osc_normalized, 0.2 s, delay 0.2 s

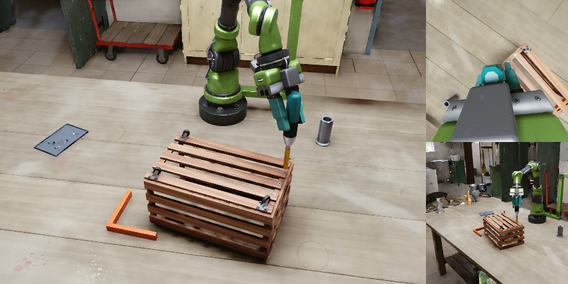R 461 215 299, 35 35 -87, 71 -71 0, 34. Camera 1207 175 805, -78 -14 -61, -17 99 -1

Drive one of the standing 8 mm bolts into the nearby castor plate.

[0.008, -0.008, -0.023, 0.000, 0.000, 0.000, 0.49]
